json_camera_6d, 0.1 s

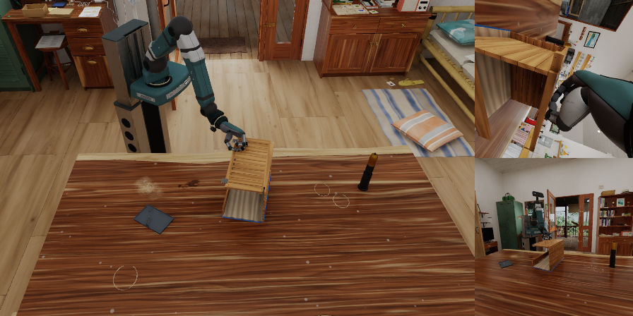R 0 -27 1586, 7 95 -32, 100 -8 -2, 0, tips 18 38 106, 19 54 108, 6 43 72. Base. Camera 1282, 1 -73 -69
{"arm": {"position": [0.000, -0.027, 1.586], "rotation": [0.043, 0.316, 0.948, 0.997, -0.077, -0.020], "gripper": 0.000, "thumb": [0.018, 0.038, 0.106], "index": [0.019, 0.054, 0.108], "middle": [0.006, 0.043, 0.072]}, "base": [0.000, 0.000, 0.000]}

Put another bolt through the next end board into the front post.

{"arm": {"position": [0.000, -0.027, 1.586], "rotation": [0.043, 0.316, 0.948, 0.997, -0.078, -0.019], "gripper": 0.012, "thumb": [0.018, 0.026, 0.105], "index": [0.017, 0.069, 0.108], "middle": [0.006, 0.043, 0.072]}, "base": [0.000, 0.000, 0.001]}
